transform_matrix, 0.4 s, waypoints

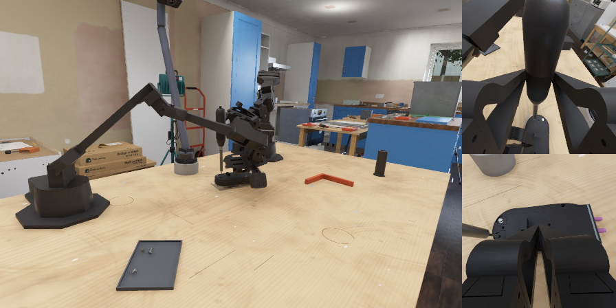R 247 21 51, -68 25 -69, 35 94 0, 0. L 241 -52 213, -28 -86 -43, -96 24 14, 32. Camera 836 -689 337, -64 74 -23, 75 66 4
right matrix: -0.642 0.353 -0.681 0.247 0.246 0.936 0.254 0.021 0.727 -0.005 -0.687 0.051; gripper: 0.000
left matrix: 0.014 -0.960 -0.279 0.241 -0.447 0.244 -0.861 -0.052 0.895 0.137 -0.425 0.213; gripper: 0.032

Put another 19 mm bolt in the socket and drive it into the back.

right matrix: -0.655 0.348 -0.671 0.248 0.242 0.938 0.249 0.020 0.716 0.001 -0.698 0.051; gripper: 0.001
left matrix: 0.028 -0.959 -0.281 0.242 -0.430 0.242 -0.870 -0.050 0.902 0.145 -0.406 0.209; gripper: 0.022
